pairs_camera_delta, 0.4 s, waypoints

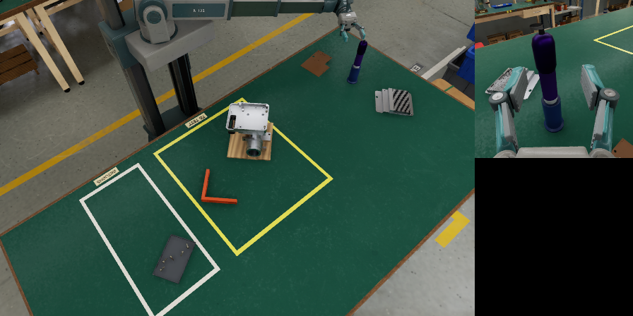R 496 -515 1498, 11 85 -52, -99 13 1, 62. Base. Camera 1185, -5 -55 -84

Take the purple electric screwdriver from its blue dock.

position x=+14 y=+30 z=+69 rotation rx=-2.0 ry=-2.9 rz=-0.8 | base forward=+0 left=+0 turn_left=+0.0
